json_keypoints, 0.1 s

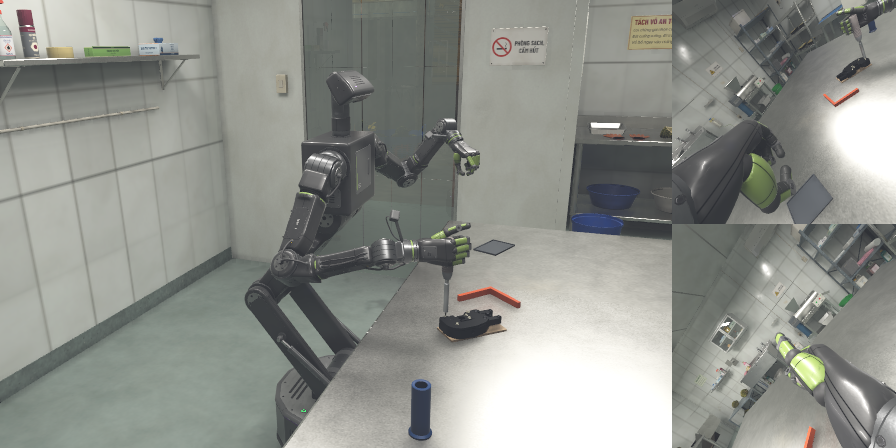R 486 -315 257, 51 86 3, 86 -51 5, 0, tips 65 95 80, 22 52 77, 5 50 77, -12 48 76, -29 50 75. L 402 300 287, 16 -13 -98, -75 63 -21, 4, tips 18 -33 106, 18 -61 108, 6 -43 74, -10 -40 66, -21 -39 59. Base. Camera 687 -1775 749, -35 89 -30, 93 36 -2
{"right": {"points": [424.1, -417.8, 253.3, 477.1, -309.7, 256.7, 494.2, -320.0, 257.8], "thumb": [64.9, 95.1, 79.9], "index": [22.5, 51.7, 77.4], "middle": [5.1, 50.4, 76.7], "ring": [-12.0, 48.5, 76.3], "little": [-29.2, 49.7, 74.8]}, "left": {"points": [382.5, 316.2, 404.2, 392.7, 307.8, 284.3, 410.8, 292.5, 289.4], "thumb": [17.9, -33.1, 106.3], "index": [17.9, -61.2, 107.8], "middle": [6.2, -43.4, 74.0], "ring": [-10.3, -40.1, 66.1], "little": [-21.0, -38.6, 59.4]}, "base": [0.0, 0.0, 0.000]}

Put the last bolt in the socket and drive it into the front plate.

{"right": {"points": [422.8, -419.2, 252.0, 475.8, -311.1, 254.9, 492.9, -321.3, 256.0], "thumb": [63.8, 96.2, 80.1], "index": [22.0, 52.0, 77.4], "middle": [5.2, 50.4, 76.2], "ring": [-11.6, 48.8, 75.9], "little": [-29.1, 49.5, 74.7]}, "left": {"points": [382.5, 316.3, 404.3, 392.6, 307.8, 284.4, 410.8, 292.5, 289.5], "thumb": [17.7, -32.7, 106.1], "index": [17.8, -61.0, 107.7], "middle": [6.1, -43.6, 74.3], "ring": [-10.4, -40.1, 66.1], "little": [-20.8, -38.6, 59.3]}, "base": [0.0, -0.2, 0.000]}
